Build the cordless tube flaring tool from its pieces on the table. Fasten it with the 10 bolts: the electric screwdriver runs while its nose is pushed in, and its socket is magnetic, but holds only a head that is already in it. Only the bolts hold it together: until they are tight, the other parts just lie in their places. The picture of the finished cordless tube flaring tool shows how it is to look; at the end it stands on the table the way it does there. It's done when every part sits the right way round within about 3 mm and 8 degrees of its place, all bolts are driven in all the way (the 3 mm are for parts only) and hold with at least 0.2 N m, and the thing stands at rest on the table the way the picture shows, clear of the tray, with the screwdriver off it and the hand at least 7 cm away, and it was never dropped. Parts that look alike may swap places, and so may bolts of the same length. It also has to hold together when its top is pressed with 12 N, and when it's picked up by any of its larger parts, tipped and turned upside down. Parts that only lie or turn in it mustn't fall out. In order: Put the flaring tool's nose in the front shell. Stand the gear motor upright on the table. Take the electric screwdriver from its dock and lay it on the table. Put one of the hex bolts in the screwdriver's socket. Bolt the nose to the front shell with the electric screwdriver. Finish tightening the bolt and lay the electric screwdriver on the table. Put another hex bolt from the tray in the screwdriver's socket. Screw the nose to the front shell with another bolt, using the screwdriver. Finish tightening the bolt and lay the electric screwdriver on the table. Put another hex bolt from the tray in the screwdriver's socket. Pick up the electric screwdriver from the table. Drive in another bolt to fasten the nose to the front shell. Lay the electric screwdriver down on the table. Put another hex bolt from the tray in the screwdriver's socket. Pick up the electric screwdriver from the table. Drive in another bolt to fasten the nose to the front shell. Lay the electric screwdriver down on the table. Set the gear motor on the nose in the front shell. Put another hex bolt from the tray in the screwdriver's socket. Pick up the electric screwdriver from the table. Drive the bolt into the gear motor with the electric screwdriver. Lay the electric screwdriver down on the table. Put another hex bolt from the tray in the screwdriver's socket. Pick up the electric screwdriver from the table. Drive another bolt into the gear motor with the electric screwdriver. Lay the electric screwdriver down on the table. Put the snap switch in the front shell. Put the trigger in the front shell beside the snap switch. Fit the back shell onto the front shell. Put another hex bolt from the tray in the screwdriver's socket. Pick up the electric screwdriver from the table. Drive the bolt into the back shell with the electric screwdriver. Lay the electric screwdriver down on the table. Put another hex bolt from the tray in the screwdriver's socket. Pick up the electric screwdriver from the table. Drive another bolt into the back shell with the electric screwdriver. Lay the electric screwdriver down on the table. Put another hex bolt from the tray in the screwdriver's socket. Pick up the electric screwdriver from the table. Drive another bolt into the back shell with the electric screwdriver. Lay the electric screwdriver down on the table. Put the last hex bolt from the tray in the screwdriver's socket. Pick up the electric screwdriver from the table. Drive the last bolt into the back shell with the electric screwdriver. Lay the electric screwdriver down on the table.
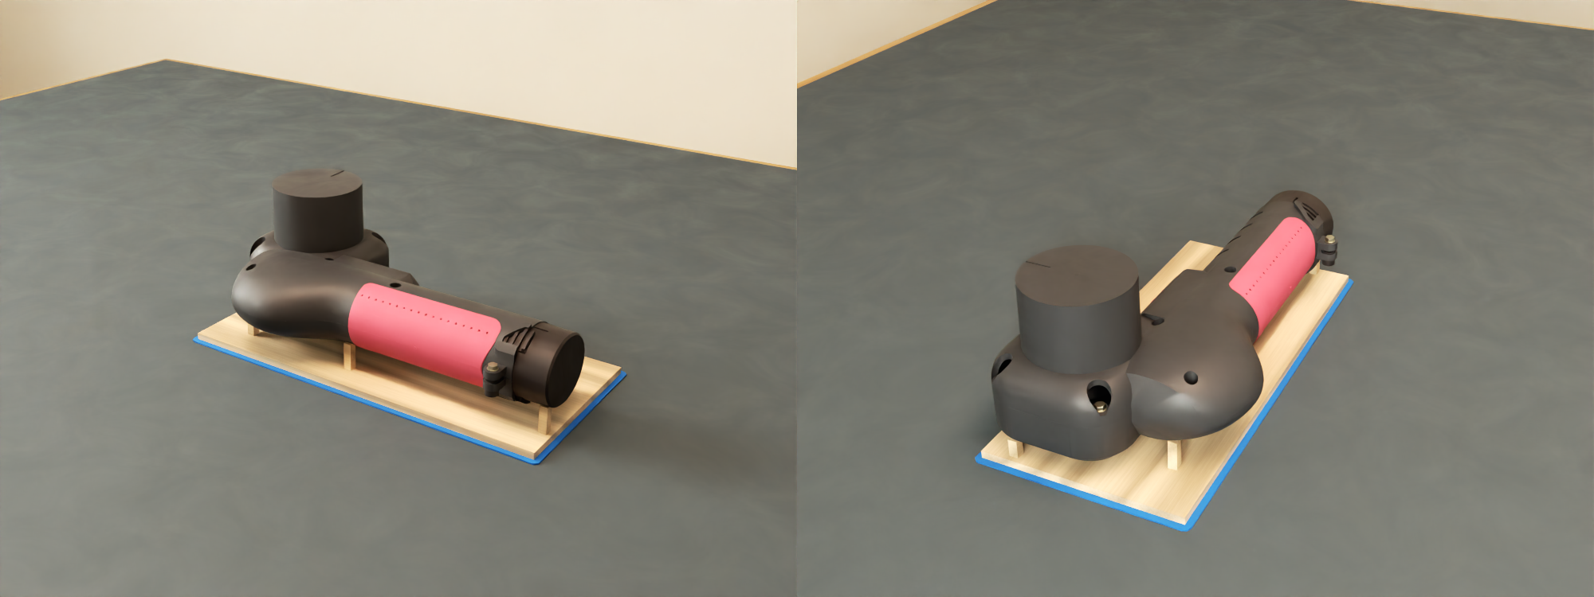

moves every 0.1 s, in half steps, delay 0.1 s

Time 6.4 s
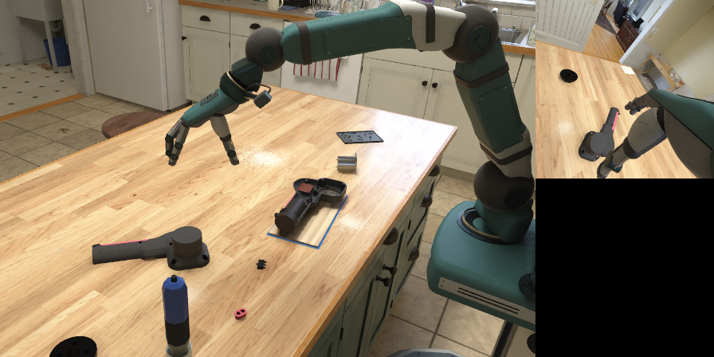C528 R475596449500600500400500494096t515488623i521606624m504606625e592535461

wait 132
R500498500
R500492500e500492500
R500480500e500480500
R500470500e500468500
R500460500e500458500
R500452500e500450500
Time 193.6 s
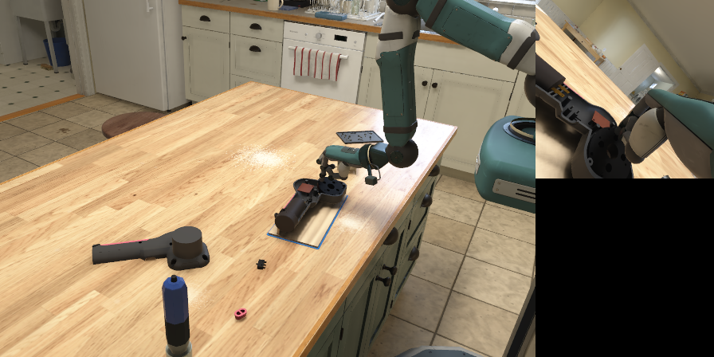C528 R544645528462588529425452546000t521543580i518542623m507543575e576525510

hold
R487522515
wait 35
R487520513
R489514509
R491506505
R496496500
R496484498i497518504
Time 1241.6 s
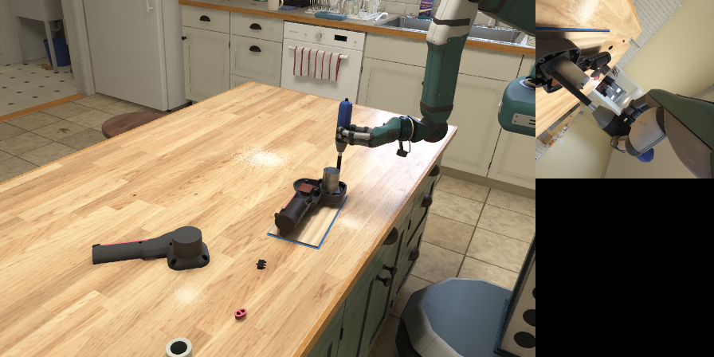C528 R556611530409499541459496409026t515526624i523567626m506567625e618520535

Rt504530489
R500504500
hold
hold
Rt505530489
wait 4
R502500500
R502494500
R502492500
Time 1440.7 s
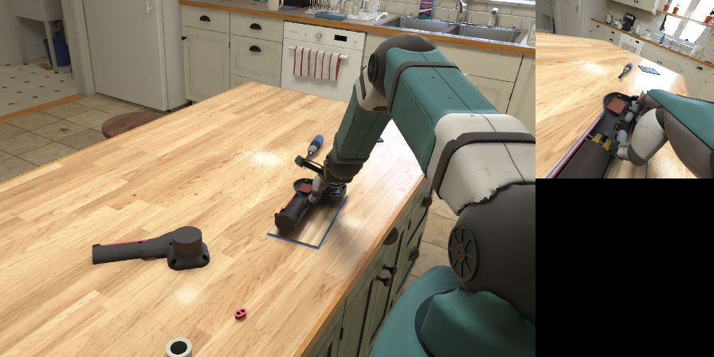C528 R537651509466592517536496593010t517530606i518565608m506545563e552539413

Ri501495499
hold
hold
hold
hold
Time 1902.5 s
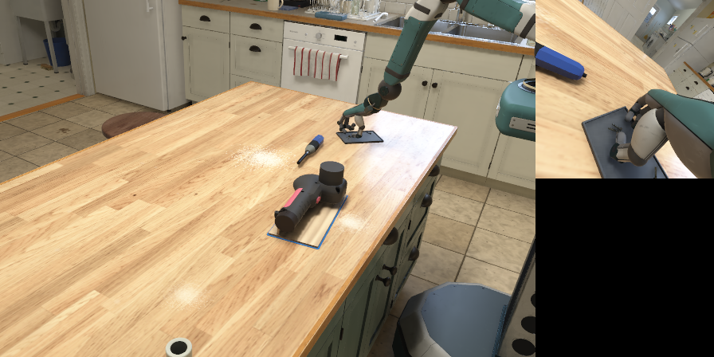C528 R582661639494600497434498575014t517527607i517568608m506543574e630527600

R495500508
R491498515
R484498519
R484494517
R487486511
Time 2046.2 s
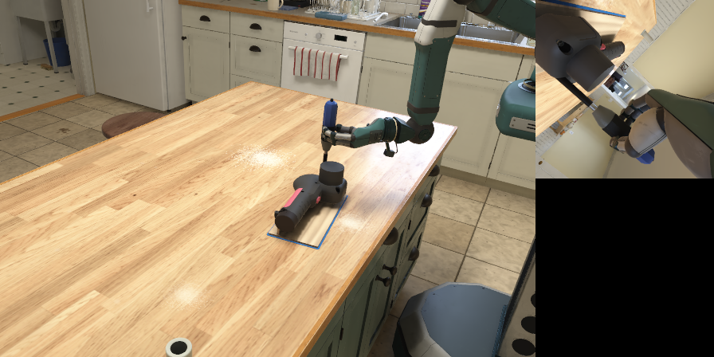C528 R547612535413498549451501413026t516525624i524566625m507566625e612520535

hold
R500498500
hold
hold
hold
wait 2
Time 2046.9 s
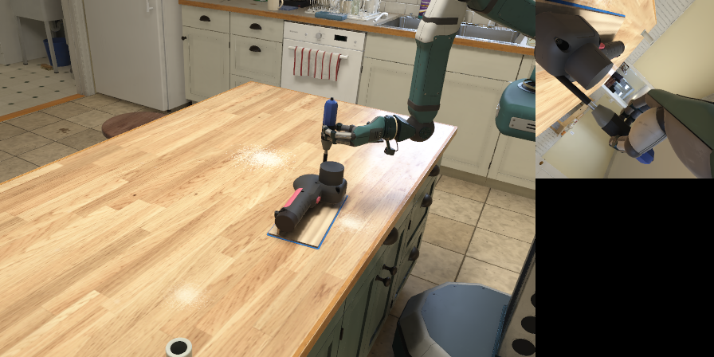C528 R547612535413499549451502413026t517525624i524566625m507566625e612519535

hold
hold
hold
hold
hold
hold
hold
hold
Rt504533488
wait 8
Rt503532488
hold
hold
hold
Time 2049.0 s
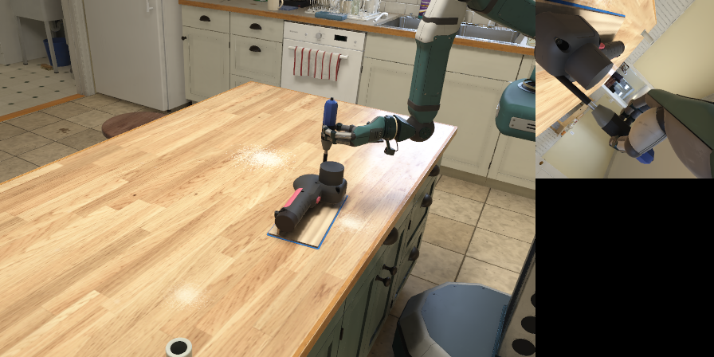C528 R547612535413499549451501413026t517525624i524566625m507566625e612519535

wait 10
Rm499487495
hold
hold
hold
hold
hold
hold
hold
hold
Rt502532488
hold
hold
R500490500
R500470500
R493450507496502498500
R476442526493506489500
R454452542486510479500
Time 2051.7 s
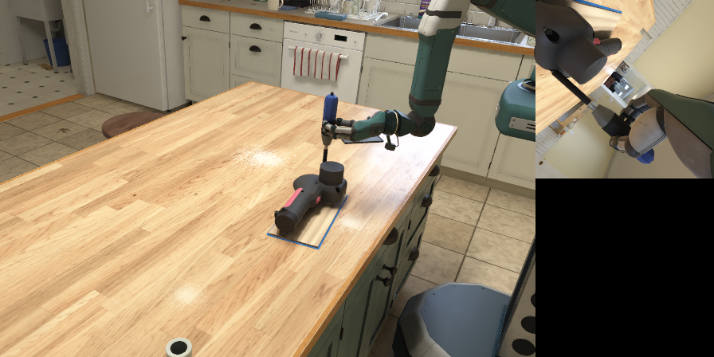C528 R546606536413501549451501413026t517525624i524566625m507566625e617511537

R441476553479514468500
R439500557472518459500
R440514561470520457500
R444520567468524459500
R449526574467526463500
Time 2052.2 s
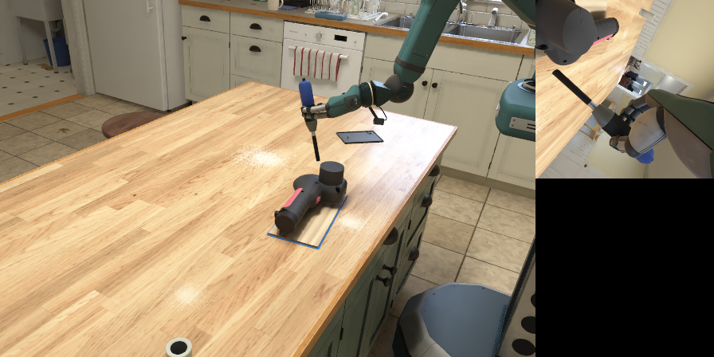C528 R531605550427538557438500421026t517525624i524566625m507566625e623501545

R455530578467528467500
R465532577467530469500
R477534578466532471500
R489534579466536475500
R499540582466538479500
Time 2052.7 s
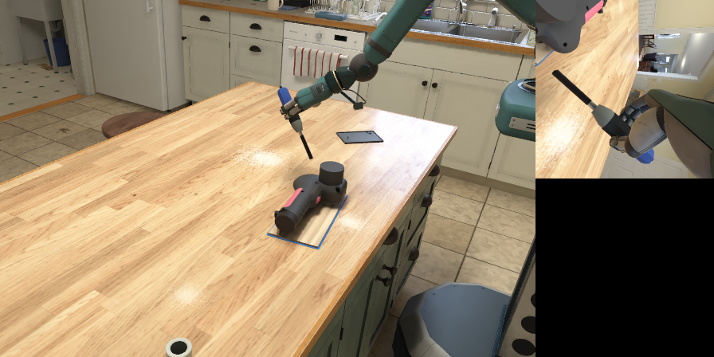C528 R523614569456569557421500439026t516525624i524566625m507566625e621505553

R505544581467540483500
R511546577467540485500
R519544576467542489500
R528542573469544491500
R534538567468544493500
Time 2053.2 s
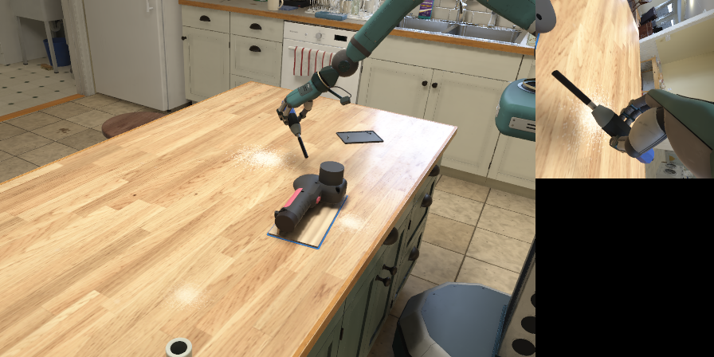C528 R526627588487589543404500471026t516525624i524566625m507566625e617513563

R541538560470544497500
R547540554470546499500
R554542545472546501500
R555542533471546505500
R552552525473544506500
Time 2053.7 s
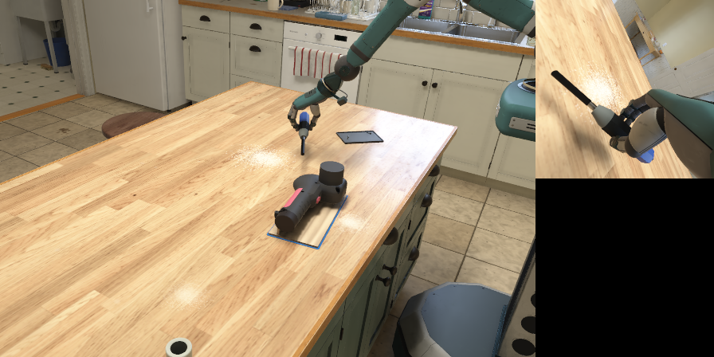C528 R537638602502598519401500512026t516525624i524566625m507566625e617518573

R540566524477538506500
R524570522486526505500
R511552517494514501500
R501526510
R500512504
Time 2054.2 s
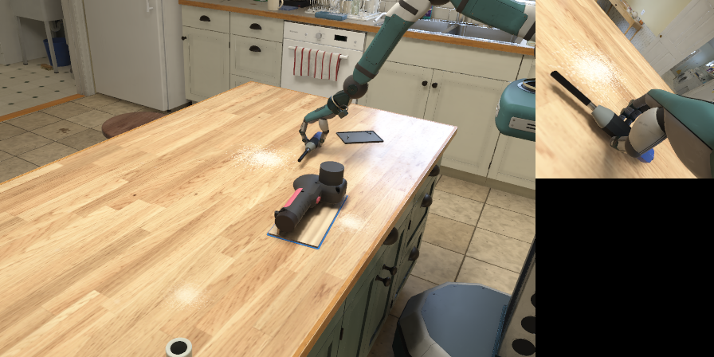C528 R546654607501600501408500540026t516525624i524566625m507566625e616526579

R500508502500500500500
hold
hold
hold
Rt504532488
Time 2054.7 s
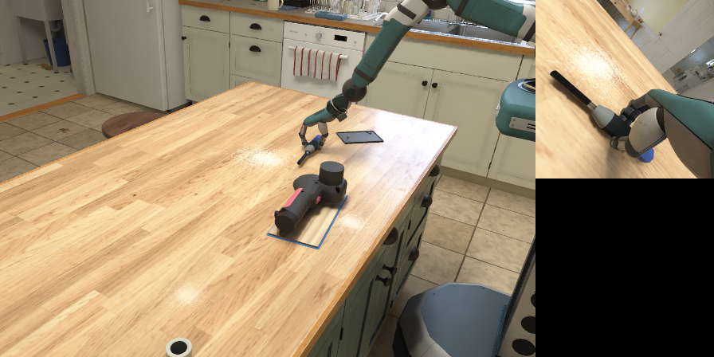C528 R546656607501600501408500540026t516525624i524566625m507566625e615528579

hold
R500500502t503528490i497486496m499488495
Rt501512497i499494498m499495498
Rt500499500i500501500m500501500
Rt500497500i501503500m500503500
Rt500496500i500504500m500504500
Rt500487500i500514500m500514500
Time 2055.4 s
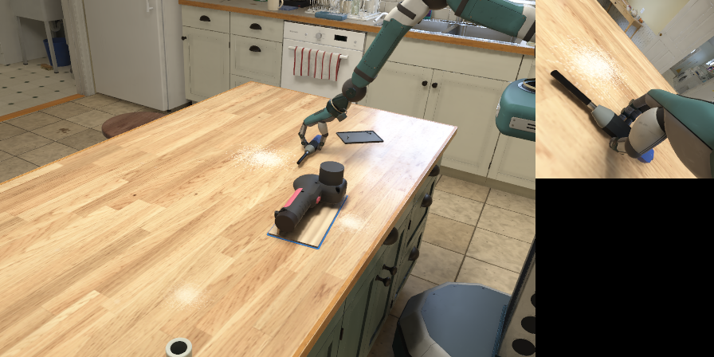C528 R546656607501600501408500540031t516522624i524569625m507569625e615529579

Rt500485500i500514500m500514500
Rt500490500
Rt500497500
Ri499501500
hold
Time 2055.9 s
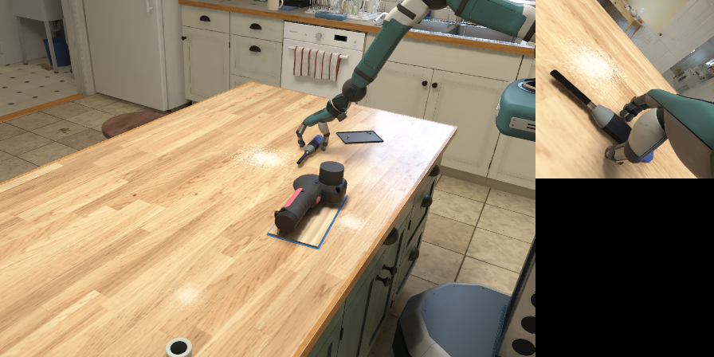C528 R546656607501600501408500540058t516510624i524583625m507583625e615529579

hold
R500498500
R500478498
R500454498
R500448500
R500456502
R500474502500500500500
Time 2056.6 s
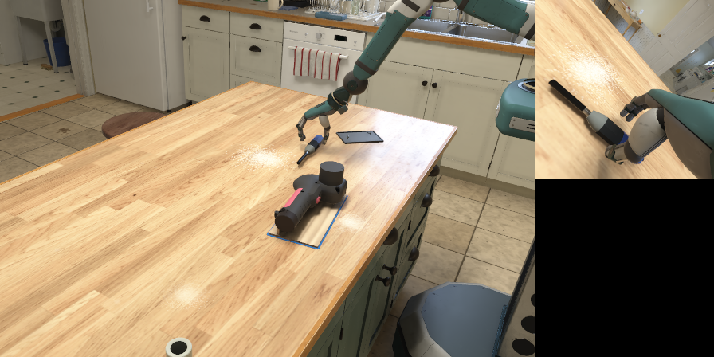C528 R546648607500600501408500540058t516510624i524583625m507583625e618521578

hold
hold
hold
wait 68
Rt499498501i499504501m499495498
Rt500491501i497511501m498482489
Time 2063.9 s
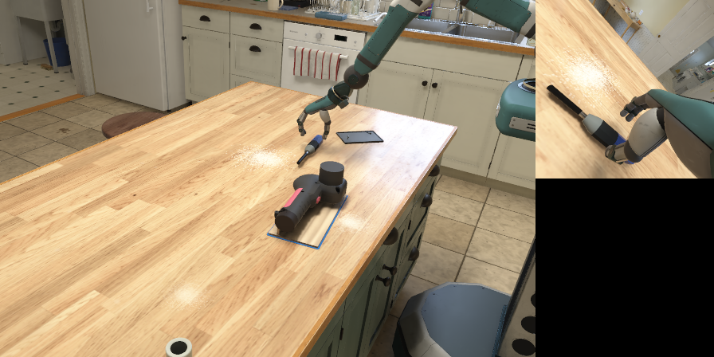C528 R546646607501600502408500540058t515510624i523583625m507583625e618520578

Rt500484500i495517500m498463469
Rt500481498i494515498m500467460
Rt500486498i495511497m501481463
Ri498505498m501495478
Ri498505498
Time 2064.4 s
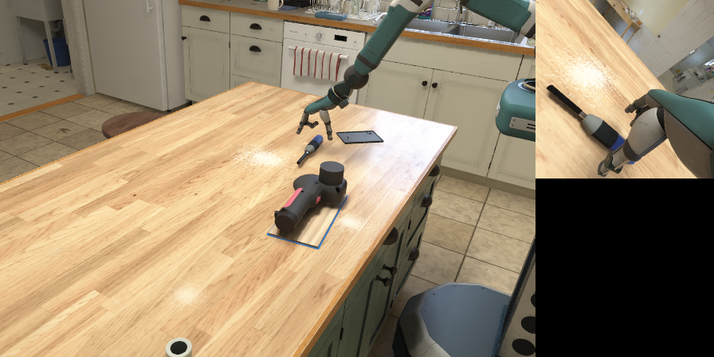C528 R546646607501600502408500540068t515489623i517601625m506544580e618520578

hold
hold
hold
R504496504
R517486514500504500500
R534478527500508502500t500508502i500491501
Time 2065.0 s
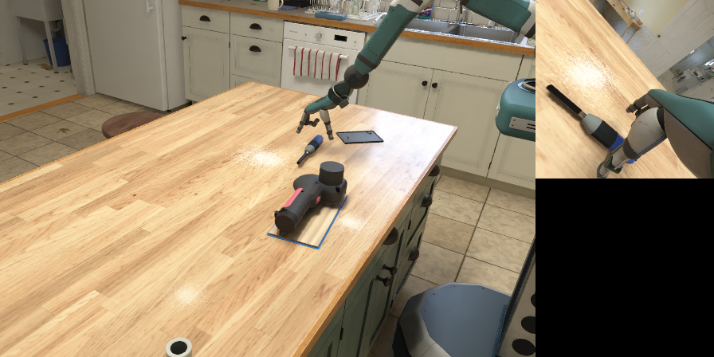C528 R546645608501600502408500540070t515488623i515603625m506544575e618520578

R554478545498516502500t500512502i500488501
R567484556496522504500t500514501i500490500
R575490561496524504500t500511497
R579494561498524504500t500509493i500494490
R579496561498524504500t500510486i500490484
